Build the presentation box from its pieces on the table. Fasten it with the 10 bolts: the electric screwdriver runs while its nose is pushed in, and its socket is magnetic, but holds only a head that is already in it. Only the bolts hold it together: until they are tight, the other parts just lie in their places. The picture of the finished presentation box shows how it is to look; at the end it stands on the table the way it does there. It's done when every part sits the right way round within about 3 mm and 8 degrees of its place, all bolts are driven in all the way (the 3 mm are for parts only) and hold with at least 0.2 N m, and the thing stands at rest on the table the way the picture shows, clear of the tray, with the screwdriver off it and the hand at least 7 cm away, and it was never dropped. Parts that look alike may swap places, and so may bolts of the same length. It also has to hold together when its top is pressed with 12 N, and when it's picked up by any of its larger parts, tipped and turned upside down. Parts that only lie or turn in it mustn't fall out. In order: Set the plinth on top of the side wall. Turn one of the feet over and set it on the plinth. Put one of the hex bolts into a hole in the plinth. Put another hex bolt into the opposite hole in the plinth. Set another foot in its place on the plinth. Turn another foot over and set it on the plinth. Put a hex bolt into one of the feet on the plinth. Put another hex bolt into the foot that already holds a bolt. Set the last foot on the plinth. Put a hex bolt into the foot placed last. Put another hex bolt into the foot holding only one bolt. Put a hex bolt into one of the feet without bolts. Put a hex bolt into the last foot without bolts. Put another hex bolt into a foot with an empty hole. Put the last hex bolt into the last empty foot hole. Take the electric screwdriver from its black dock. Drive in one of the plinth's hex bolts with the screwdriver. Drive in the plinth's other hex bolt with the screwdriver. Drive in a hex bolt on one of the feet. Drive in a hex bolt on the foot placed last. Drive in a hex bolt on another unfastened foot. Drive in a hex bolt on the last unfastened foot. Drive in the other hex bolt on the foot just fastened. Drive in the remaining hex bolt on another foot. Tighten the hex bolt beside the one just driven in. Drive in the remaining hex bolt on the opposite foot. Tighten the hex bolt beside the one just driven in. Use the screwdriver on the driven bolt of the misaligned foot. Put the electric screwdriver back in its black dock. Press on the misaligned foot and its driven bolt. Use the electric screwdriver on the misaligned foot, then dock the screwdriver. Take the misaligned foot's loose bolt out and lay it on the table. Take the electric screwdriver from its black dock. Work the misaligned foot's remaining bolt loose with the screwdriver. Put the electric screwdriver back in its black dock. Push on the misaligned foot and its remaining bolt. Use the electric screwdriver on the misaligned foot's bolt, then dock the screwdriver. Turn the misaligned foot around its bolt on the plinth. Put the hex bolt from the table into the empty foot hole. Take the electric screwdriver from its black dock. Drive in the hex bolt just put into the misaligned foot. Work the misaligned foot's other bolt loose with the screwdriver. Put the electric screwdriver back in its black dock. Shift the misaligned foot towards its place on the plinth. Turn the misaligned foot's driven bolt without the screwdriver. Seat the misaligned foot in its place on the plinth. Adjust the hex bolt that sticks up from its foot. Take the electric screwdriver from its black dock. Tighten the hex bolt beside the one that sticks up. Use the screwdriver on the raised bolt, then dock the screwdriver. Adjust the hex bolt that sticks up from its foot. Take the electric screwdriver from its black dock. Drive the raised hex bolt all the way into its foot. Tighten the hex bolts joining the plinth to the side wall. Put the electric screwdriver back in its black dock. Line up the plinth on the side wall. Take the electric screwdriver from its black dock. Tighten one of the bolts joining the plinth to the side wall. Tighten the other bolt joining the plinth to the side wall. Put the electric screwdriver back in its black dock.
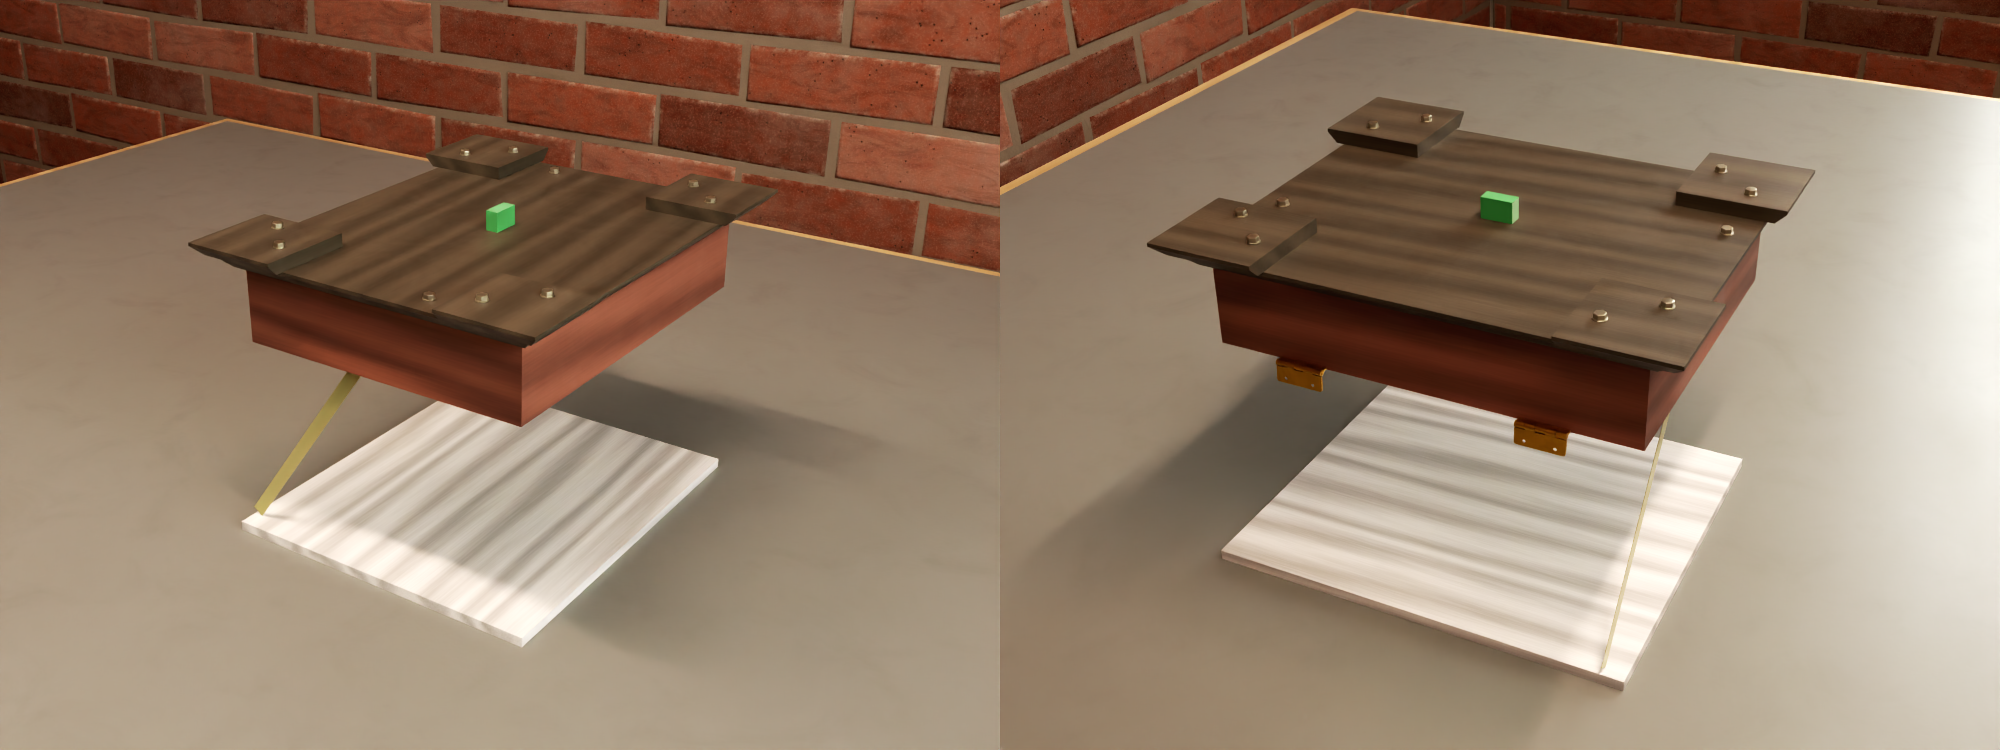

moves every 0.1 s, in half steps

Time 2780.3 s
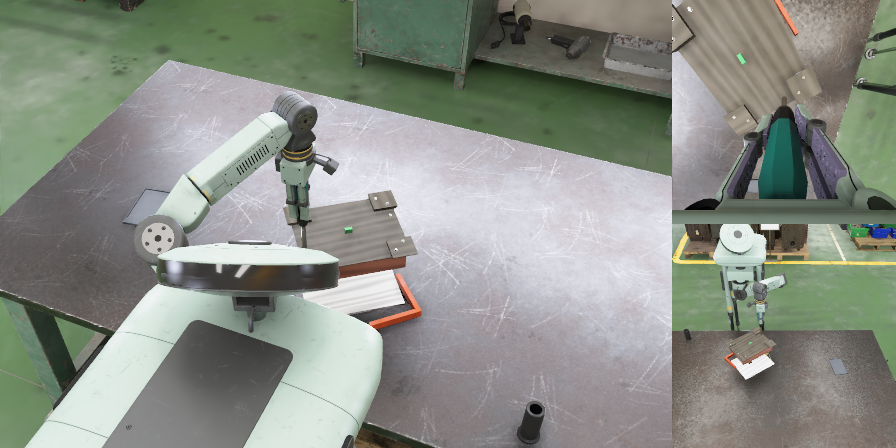C544 R476778558502600500473500404027e415748499

R500502500500490500500
R500502500500490500500
R500502500500490500500
R500502500500490500500
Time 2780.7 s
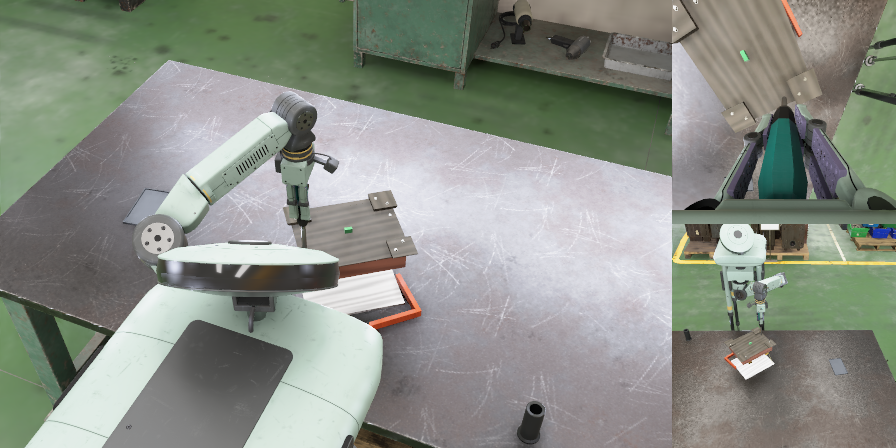C544 R476778558502600500480500402027e415747498

R500502500500490500500
R500502500500490500500e499506504
R500502500500490500500
R500502500500488500500
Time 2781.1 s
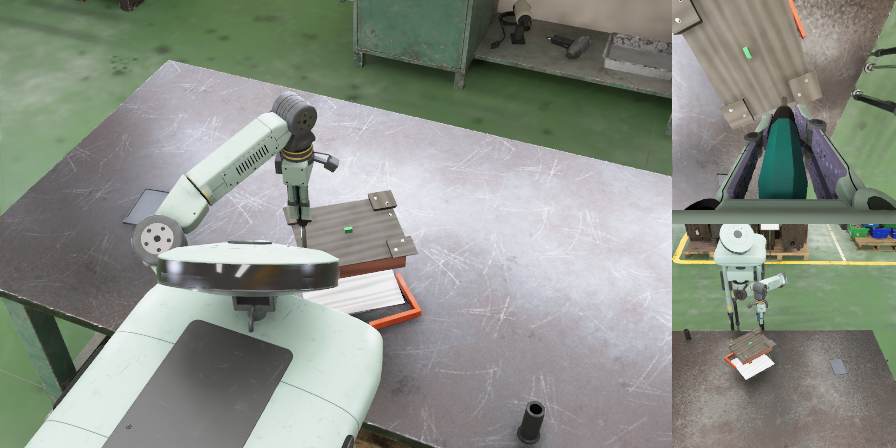C544 R476778558502600500487500401027e414747499

R500502500500488500500e501506504
R500502500500490500500
R500502500500490500500e499512508
R500502500498490500500
